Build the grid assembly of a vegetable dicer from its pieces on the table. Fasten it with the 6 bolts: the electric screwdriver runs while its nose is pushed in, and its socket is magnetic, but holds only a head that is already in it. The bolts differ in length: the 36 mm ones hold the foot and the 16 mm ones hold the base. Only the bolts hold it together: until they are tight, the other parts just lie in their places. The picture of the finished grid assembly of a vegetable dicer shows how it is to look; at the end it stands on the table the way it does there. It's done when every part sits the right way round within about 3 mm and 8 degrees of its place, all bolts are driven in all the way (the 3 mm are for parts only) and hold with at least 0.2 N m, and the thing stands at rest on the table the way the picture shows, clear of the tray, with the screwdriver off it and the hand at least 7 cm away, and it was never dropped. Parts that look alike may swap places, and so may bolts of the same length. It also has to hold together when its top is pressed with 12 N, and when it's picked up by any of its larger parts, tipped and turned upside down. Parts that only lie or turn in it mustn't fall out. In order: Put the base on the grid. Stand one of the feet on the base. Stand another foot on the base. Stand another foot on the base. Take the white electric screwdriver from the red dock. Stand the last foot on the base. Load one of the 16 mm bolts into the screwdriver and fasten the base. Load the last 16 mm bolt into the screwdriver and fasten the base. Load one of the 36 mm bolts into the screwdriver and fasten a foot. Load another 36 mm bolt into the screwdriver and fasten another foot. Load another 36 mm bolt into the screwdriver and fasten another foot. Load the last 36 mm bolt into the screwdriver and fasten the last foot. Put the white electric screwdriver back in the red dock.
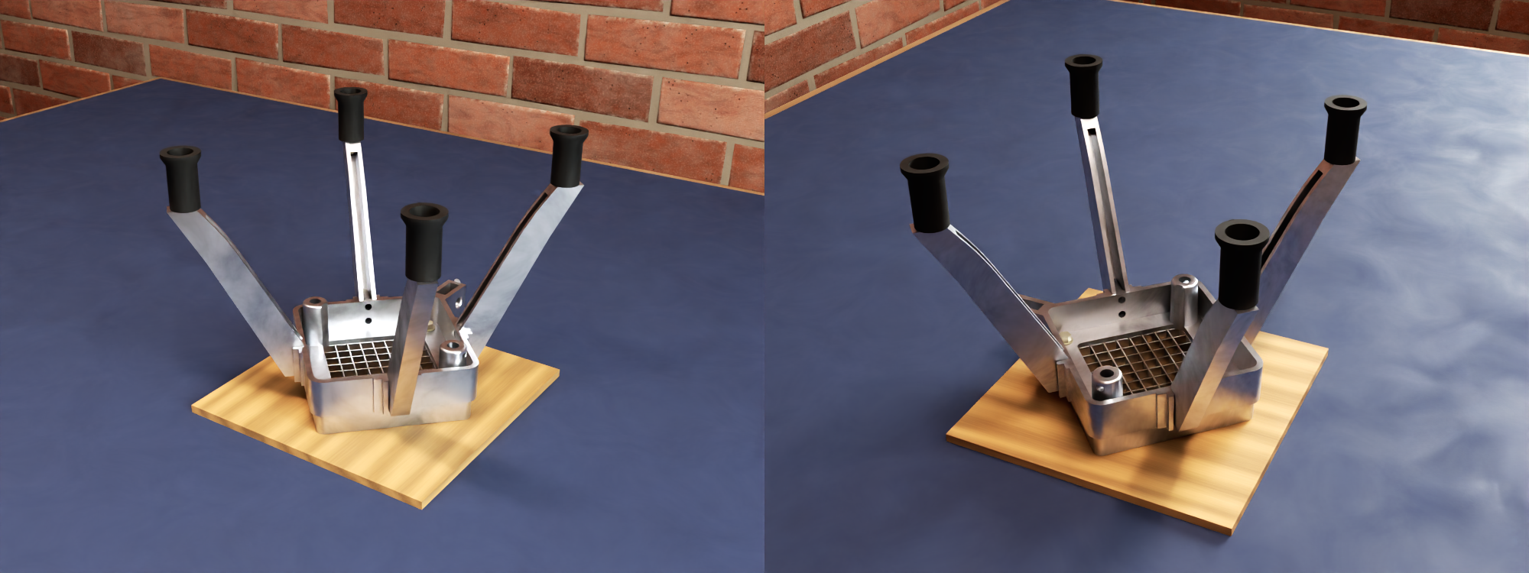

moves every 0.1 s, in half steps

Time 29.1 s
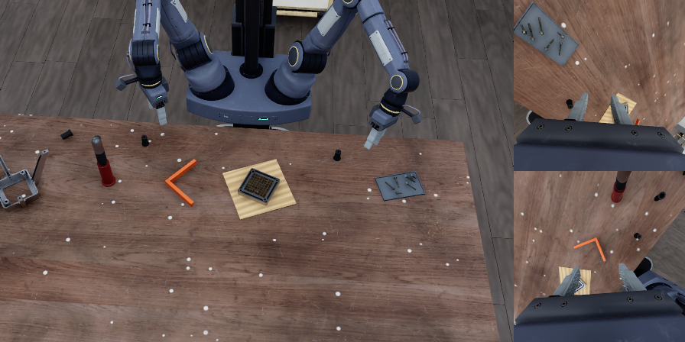C554 R430843548506599491455510588072e423782632 L597865543470590468444456430042e581784626

R426512475499552493500 L555526534497458532500
R422512474499554493500 L556528535498458534500
R422514474498554491500 L556528535501458534500
R420514475498554491500 L556528535503460536500
R423512475500554492500 L555528534502462538500
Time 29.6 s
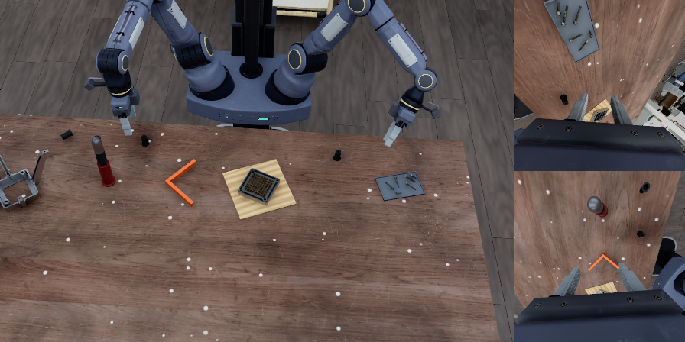C554 R409846541508599487503512599072e422784626 L612873551458578454490446416042e585786623

R425512474500552492500 L557528532504464540500
R425514474499552490500 L557530532505466541500
R428512474499552490500 L555532531507466540500
R429512475501554489500 L554534532508468541500
R428512474501554489500 L551536532507468543500
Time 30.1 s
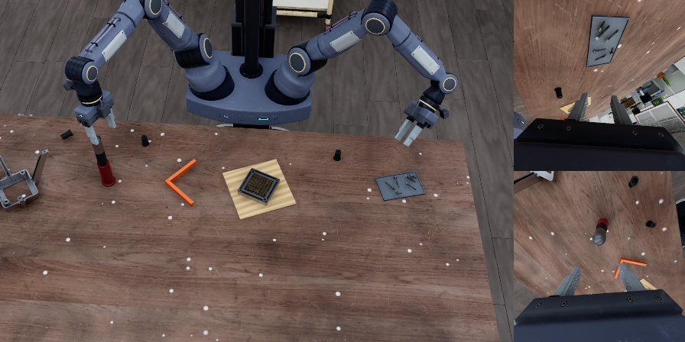C554 R390850534511598484551509586072e419788614 L627881559447563444536457417042e598796613

R432512476501550489500 L548536529508470544500
R432512478502550487500 L547538530509472546500
R436510480502544490500 L544540530511476544500
R443510482500536492500 L543540529511476544500
R453508484500526494500 L541544527509480543500
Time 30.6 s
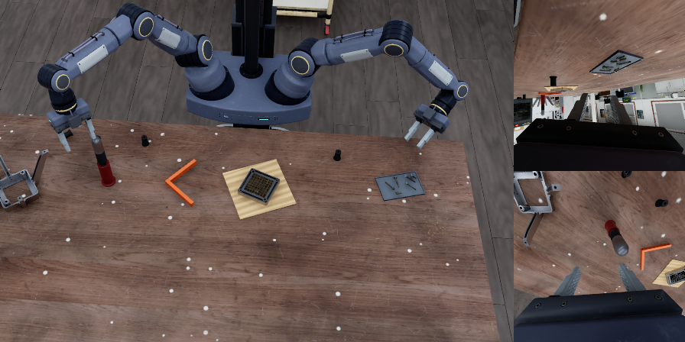C554 R373853528513597480581501559072e413797602 L639892567439545435568486428042e614814609

R466506490500514497500 L537544523507484534500
R478504496 L530540518506490524500
R485502498 L521530514504494513500
R490500498 L511522509
L507516507
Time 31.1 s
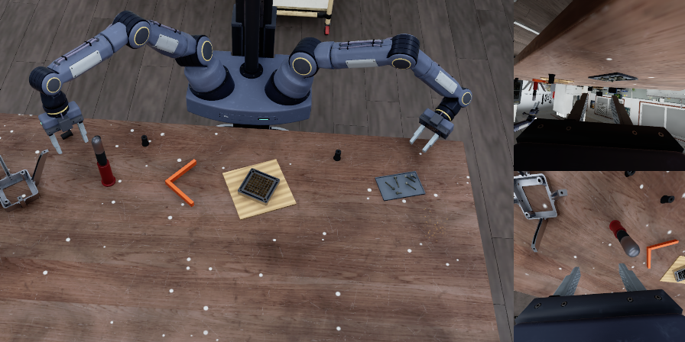C554 R368854526513597480583500556072e410801598 L645901570437538432573500432042e623828610

L504510504500500500500
hold
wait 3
L500498503
hold
B500496500
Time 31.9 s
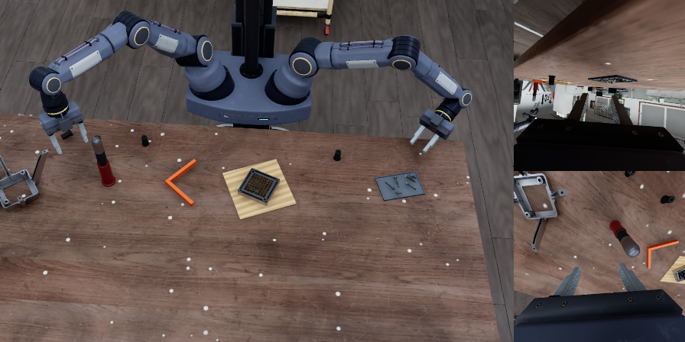C554 R368854526513597480583500556072e410801598 L646902571437538432573500432042e623830610

B500486500
B500472500
B500460500
B500450500
B499442499
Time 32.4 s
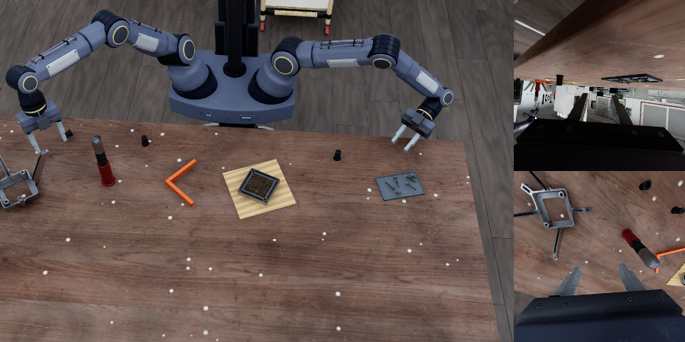C554 R349854527513597480583500556072e394802599 L627902572437538432573500432042e607829611

B499438499
B499435500
B500436500
B500440499
B500447499
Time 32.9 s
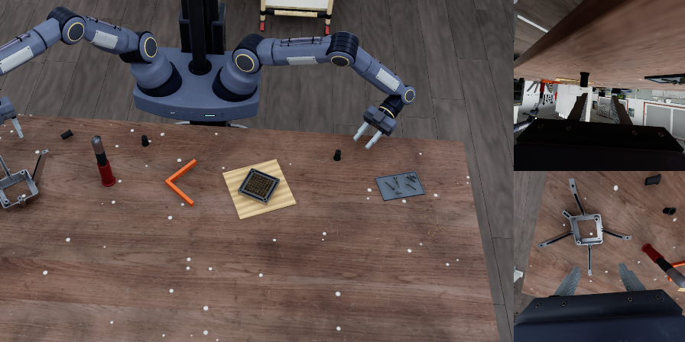C554 R316854529513597480583500556072e361801601 L594902573437538433573500432042e575830613

B500458500
R503496503500502500500 B500470500
B500483500
R504496502
hold
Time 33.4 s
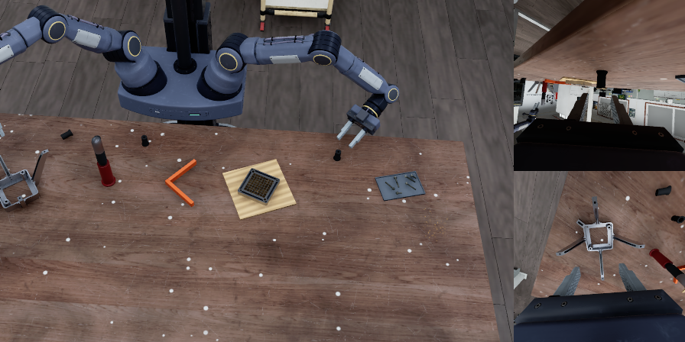C554 R305854530513597480583500555072e347801602 L582902574437538433573500432042e561830614

hold
hold
hold
hold
hold
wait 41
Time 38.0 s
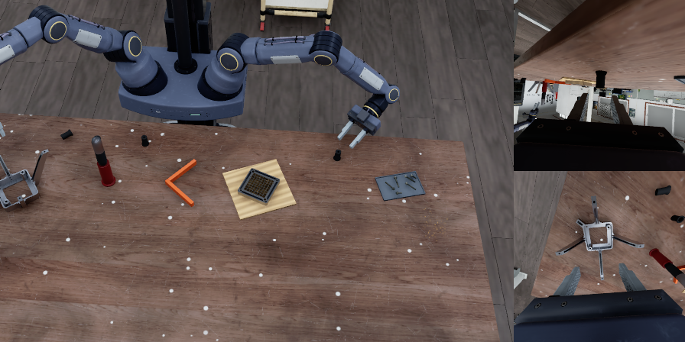C554 R305854530513597480583500555072e347801602 L583902574437538433573500432042e561830614

R500512503
R498528504
R496550504
R494568505
R496586504
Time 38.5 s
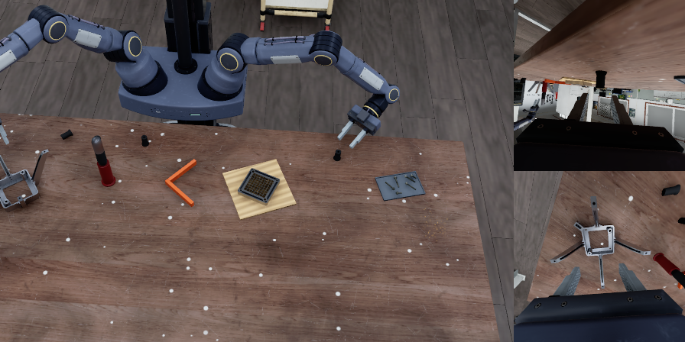C554 R305863530513597480583500555072e347801602 L583902574437538433573500432042e561830614

R497598506
R500598503
R501598499
R505584493
R506574492
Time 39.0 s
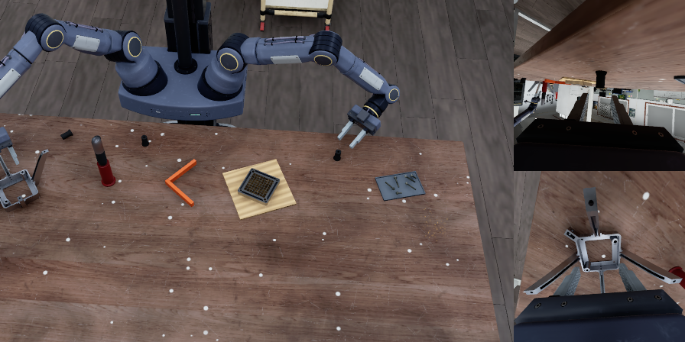C554 R305891530513597480583500555072e345806599 L583902574437538433573500432042e561830614

R508560490
R508554490
R507546493
R505536493
R502524496
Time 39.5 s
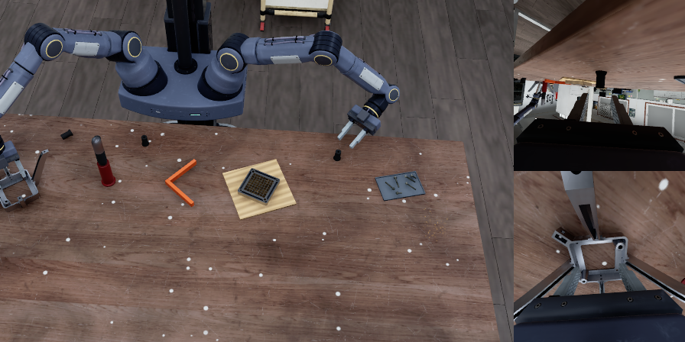C554 R307903527513597480583500555072e344811594 L583902574437538433573500432042e561830614

R501518499
R500512500
R500506500
hold
R499500501
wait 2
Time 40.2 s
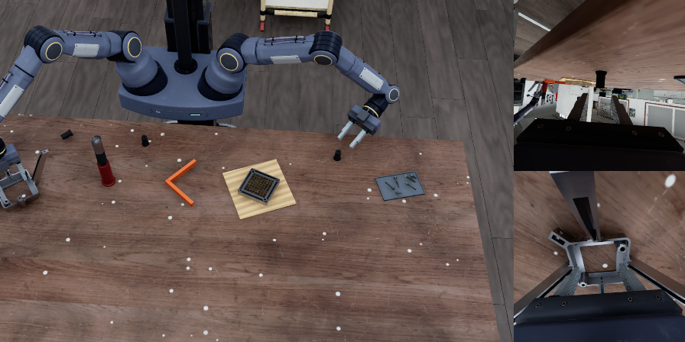C554 R307906526513597480583500555072e343813593 L583902574437538433573500432042e561830614

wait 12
R500504500
R501514499
R503522497
R504528496
R504526496
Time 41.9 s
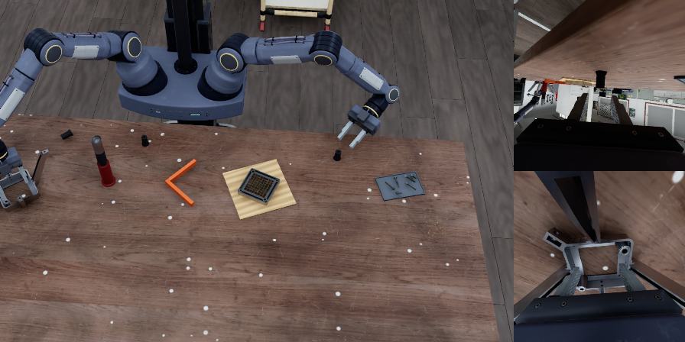C554 R308910526513597480583500555072e343815591 L583902574437538433573500432042e561830614

R503520497
R503514497499500499529
R501510499
R500506500
hold
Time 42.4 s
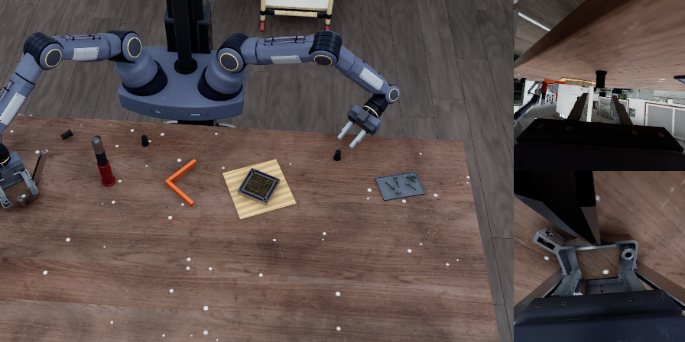C554 R309914525514597480583500555081e342817590 L583902574437538433573500432042e561830614

hold
hold
hold
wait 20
R499486501
R499470501
